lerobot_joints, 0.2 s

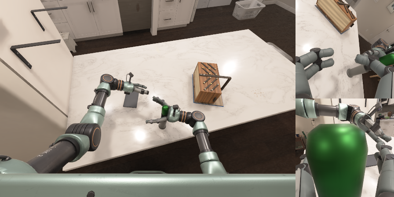R joints 0 2 79 94 -75 -11, 465 -24 169, 26 97 -2, 97 -26 -1, 126, tips 0 -74 146, 12 73 147, -12 73 147. L joints 32 -2 52 67 -83 34, 590 2 175, 5 -93 -37, -77 -28 58, 40, tips 0 29 130, 12 -28 131, -12 -28 131. Torso joints 796. Base. Head 0 56. Camera 124 0 785, 56 0 -83, 0 -100 0
{"right_j1.pos": -0.2, "right_j2.pos": 1.7, "right_j3.pos": 79.1, "right_j4.pos": 93.6, "right_j5.pos": -75.4, "right_j6.pos": -10.8, "right_grip.pos": 100, "right_thumb_x.pos": 0.0, "right_thumb_y.pos": -74.3, "right_thumb_z.pos": 146.0, "right_index_x.pos": 11.5, "right_index_y.pos": 73.0, "right_index_z.pos": 146.9, "right_middle_x.pos": -11.5, "right_middle_y.pos": 73.1, "right_middle_z.pos": 147.1, "left_j1.pos": 31.9, "left_j2.pos": -2.0, "left_j3.pos": 51.5, "left_j4.pos": 66.9, "left_j5.pos": -83.3, "left_j6.pos": 34.1, "left_grip.pos": 32, "left_thumb_x.pos": 0.0, "left_thumb_y.pos": 29.4, "left_thumb_z.pos": 129.9, "left_index_x.pos": 11.5, "left_index_y.pos": -28.0, "left_index_z.pos": 130.5, "left_middle_x.pos": -11.5, "left_middle_y.pos": -28.0, "left_middle_z.pos": 130.6, "t1.pos": 795.9, "forward.pos": 0.0, "left.pos": 0.0, "turn_left.pos": 0.0, "pan.pos": 0.1, "tilt.pos": 56.0}

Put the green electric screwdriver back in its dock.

{"right_j1.pos": -0.2, "right_j2.pos": 2.2, "right_j3.pos": 79.0, "right_j4.pos": 94.1, "right_j5.pos": -75.6, "right_j6.pos": -10.8, "right_grip.pos": 100, "right_thumb_x.pos": 0.0, "right_thumb_y.pos": -75.4, "right_thumb_z.pos": 146.0, "right_index_x.pos": 11.5, "right_index_y.pos": 73.7, "right_index_z.pos": 146.6, "right_middle_x.pos": -11.5, "right_middle_y.pos": 73.2, "right_middle_z.pos": 146.6, "left_j1.pos": 31.9, "left_j2.pos": -2.0, "left_j3.pos": 51.5, "left_j4.pos": 66.9, "left_j5.pos": -83.3, "left_j6.pos": 34.1, "left_grip.pos": 32, "left_thumb_x.pos": 0.0, "left_thumb_y.pos": 29.4, "left_thumb_z.pos": 129.9, "left_index_x.pos": 11.5, "left_index_y.pos": -28.3, "left_index_z.pos": 130.9, "left_middle_x.pos": -11.5, "left_middle_y.pos": -28.3, "left_middle_z.pos": 130.7, "t1.pos": 795.9, "forward.pos": -0.1, "left.pos": -0.1, "turn_left.pos": 0.0, "pan.pos": 0.1, "tilt.pos": 56.1}
